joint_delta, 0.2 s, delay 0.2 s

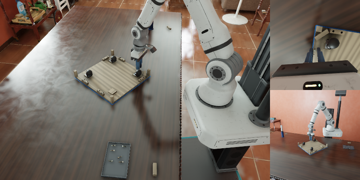R joints 49 35 119 1 26 165, 361 -342 34, 1 0 -100, 56 83 1, 14. Torso joints 455. Base. Camera 486 645 776, -7 -73 -68, -99 10 0

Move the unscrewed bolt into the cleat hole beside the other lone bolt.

R500500500500499516495 B500500500
